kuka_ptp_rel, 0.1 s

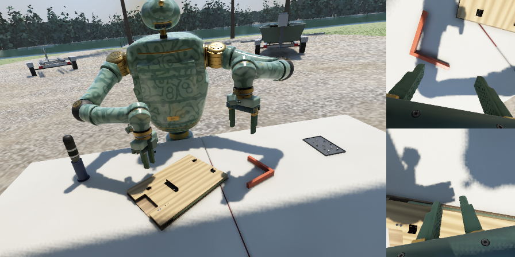R joints 70 23 -77 98 101 -115 -138, 464 -72 59, 1 0 -100, -92 38 -1, 29. L joints 75 60 -61 115 127 -126 -131, 450 300 183, 0 0 -100, -73 -69 0, 81. Torso joints 281. Base. Camera 1155 158 534, -90 -5 -44, -2 100 -9

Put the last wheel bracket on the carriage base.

R: PTP_REL {A1 -0.54, A2 1.54, A3 -1.18, A4 4.99, A5 -0.06, A6 -0.63, A7 -0.52}
R: GRIP(33.2)
